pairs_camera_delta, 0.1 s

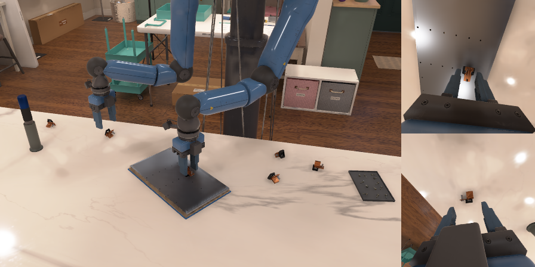R -371 -47 1403, 0 86 52, -54 44 -72, 62. L -38 113 1171, 0 85 52, 75 -34 56, 34. Camera 747, 0 -85 -52

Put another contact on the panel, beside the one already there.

R: position x=+0 y=+8 z=+6 rotation rx=+0.0 ry=+0.9 rz=+0.5 | L: position x=+0 y=-6 z=-4 rotation rx=+0.1 ry=+0.0 rz=+0.0
